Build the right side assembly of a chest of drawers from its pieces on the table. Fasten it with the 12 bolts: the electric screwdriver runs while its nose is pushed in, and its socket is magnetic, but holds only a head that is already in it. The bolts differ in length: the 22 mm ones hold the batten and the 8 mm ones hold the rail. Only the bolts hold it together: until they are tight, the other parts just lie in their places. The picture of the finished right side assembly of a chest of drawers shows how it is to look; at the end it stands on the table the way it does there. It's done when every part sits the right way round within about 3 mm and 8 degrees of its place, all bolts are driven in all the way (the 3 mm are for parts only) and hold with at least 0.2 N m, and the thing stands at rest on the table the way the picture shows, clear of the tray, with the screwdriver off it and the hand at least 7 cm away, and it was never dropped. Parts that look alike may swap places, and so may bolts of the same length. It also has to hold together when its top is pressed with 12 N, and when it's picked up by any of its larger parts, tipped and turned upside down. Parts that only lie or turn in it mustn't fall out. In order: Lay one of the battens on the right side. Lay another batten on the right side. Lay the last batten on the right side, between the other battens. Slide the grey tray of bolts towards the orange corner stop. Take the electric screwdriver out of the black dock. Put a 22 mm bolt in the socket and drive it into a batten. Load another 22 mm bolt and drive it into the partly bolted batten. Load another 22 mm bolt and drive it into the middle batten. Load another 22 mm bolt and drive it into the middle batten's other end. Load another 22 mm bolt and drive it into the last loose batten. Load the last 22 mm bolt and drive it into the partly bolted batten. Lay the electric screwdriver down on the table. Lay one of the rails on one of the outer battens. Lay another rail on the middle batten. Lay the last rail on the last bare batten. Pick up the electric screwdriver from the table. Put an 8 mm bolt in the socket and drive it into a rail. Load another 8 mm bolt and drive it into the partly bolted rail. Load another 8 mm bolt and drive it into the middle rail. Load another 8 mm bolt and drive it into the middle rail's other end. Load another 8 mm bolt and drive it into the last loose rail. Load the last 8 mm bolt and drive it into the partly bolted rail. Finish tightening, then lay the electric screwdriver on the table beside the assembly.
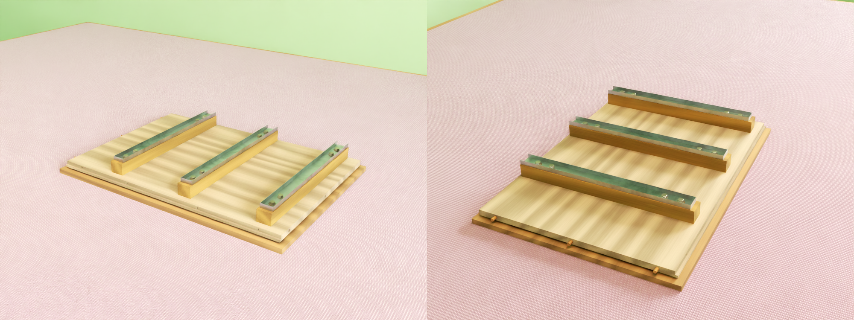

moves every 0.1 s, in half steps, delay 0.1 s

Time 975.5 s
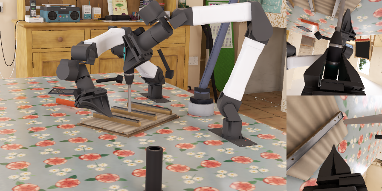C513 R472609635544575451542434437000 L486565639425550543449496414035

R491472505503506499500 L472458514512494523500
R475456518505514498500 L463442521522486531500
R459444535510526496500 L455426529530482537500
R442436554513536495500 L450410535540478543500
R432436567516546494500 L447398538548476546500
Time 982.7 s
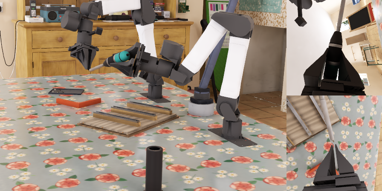C513 R448578680499588453423470444007 L476558652405468504472576441035

hold
hold
hold
hold
hold
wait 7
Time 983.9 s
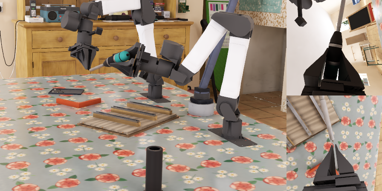C513 R448578680499588453423470444007 L476558652405468504472576441035

hold
hold
hold
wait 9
R500504496
R501510492
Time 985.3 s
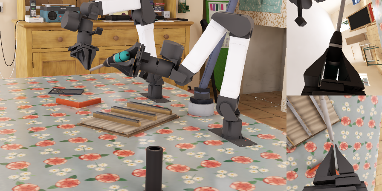C513 R448578680499588453423470444007 L476558652405468504472576441035

R502510490
hold
hold
hold
hold
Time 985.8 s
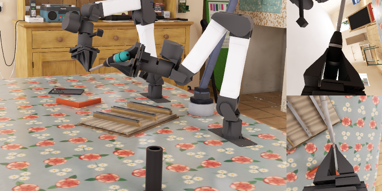C513 R449579679499588453423470444007 L476558652405468504472576441035

hold
hold
hold
hold
hold
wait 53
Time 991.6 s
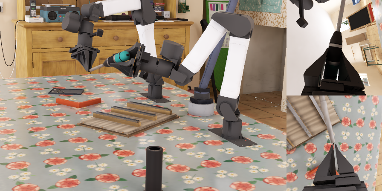C513 R449579679499588453423470444007 L476558652405468504472576441034

hold
hold
hold
hold
hold
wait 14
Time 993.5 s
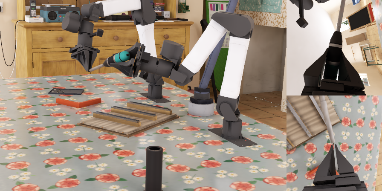C513 R449579679499588453423470444007 L476558652405468504472576441034

hold
hold
hold
hold
hold
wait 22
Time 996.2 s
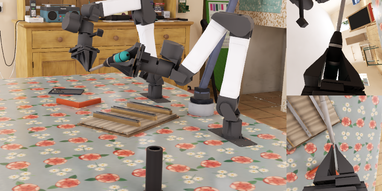C513 R449579679499588453423470444007 L476558652405468504472576441034

hold
hold
hold
hold
hold
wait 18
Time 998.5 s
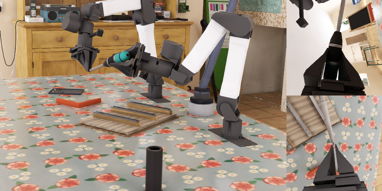C513 R449579679499588453423470444007 L476558652405468504472576441034

hold
hold
hold
hold
hold
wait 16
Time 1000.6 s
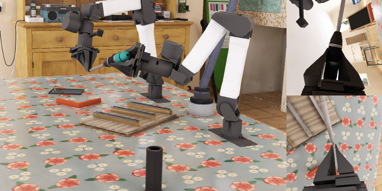C513 R449579679499588453423470444007 L476558652405468504472576441034

hold
hold
hold
hold
hold
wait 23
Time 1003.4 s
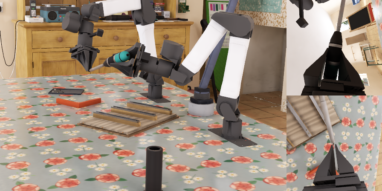C513 R449579679499588453423470444007 L476558652405468504472576441034

hold
hold
hold
hold
hold
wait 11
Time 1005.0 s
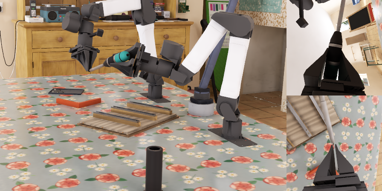C513 R449579679499588453423470444007 L476558652405468504472576441034

hold
hold
hold
hold
hold
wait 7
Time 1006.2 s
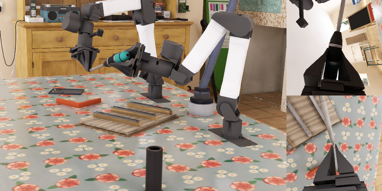C513 R449579679499588453423470444007 L476558652405468504472576441034

hold
R496500498499502502519
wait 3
R497496501
R498490506 L508462497
R502482510500500500500 L507462494509502515500
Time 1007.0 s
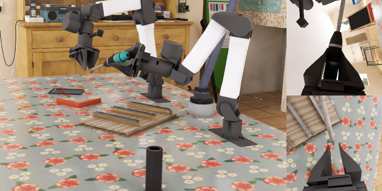C513 R449579679499588453423469444026 L476558652405468504472576441034

R509480515500496500500
R518484519502492496500
R541502522504484495500 L506462501505502513500
R560526521506474492500 L504464502500502511500
R575552517507466490500 L496468505491500505500
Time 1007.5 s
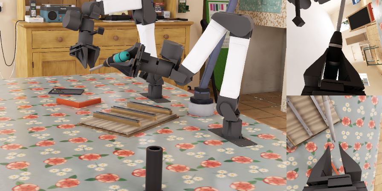C513 R450577681499589454424469443026 L476558652405468503472576441034

R580572517508462491500 L486474507481500498500
R580576517508460492500 L477482508472500490500
R572572515506460496500 L473494508463500484500
R554568506507460505500 L473504506457500478500
R537562494508462512500 L478512506453502473500
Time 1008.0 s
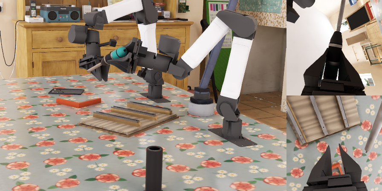C513 R464590685515591462435480427026 L472555652404473506476570433034

R515558476510466522500 L486516503451502473500
R494556463511470531500 L492516499452504471500
R484552452512474538500 L499516497450506470500
R479546441511476541500 L505512493450508470500
R480542435510480543500 L515510491450510470500
